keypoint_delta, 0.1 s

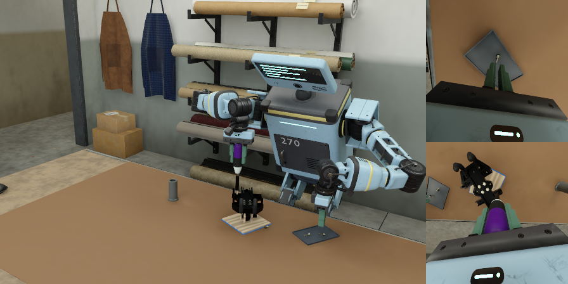R 106 573 1520, -1 100 -2, -95 0 31, 34. L 416 765 1383, 0 100 0, -42 0 -91, 8. Base. Camera 822, 0 31 95, 100 -2 0

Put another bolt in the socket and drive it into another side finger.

R500502500468500510532500490 L499519501498499495501499504 B500500500
